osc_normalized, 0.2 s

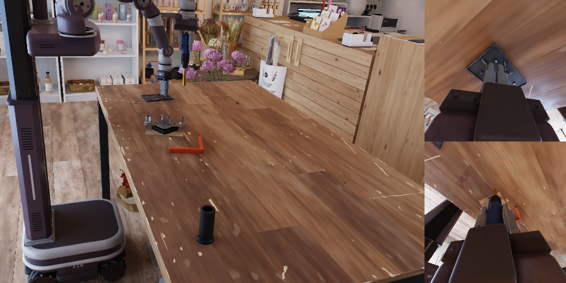R 507 -58 1095, 0 0 -100, 86 -50 0, 33. L 505 265 794, -1 0 -100, -69 -72 1, 8. Base. Camera -26 -1707 1426, 35 84 -40, 93 -36 7

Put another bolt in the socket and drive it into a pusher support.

[-0.002, 0.000, 0.000, 0.000, 0.000, 0.000, 0.52, -0.014, 0.017, -0.059, 0.000, 0.000, 0.000, 0.80, 0.000, 0.000, 0.000]
